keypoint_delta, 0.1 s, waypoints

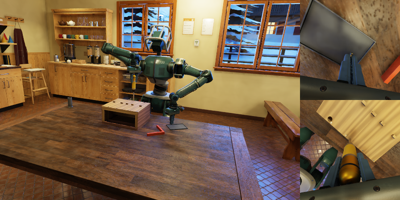R -123 289 1604, 0 100 0, -82 0 -58, 31. L 198 570 1413, 0 100 0, -82 0 -57, 2. Base. Camera 1369, 1 27 96, 100 -5 0

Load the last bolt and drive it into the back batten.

R501503500474501482524501518 L500500499504500504496500499 B500500500
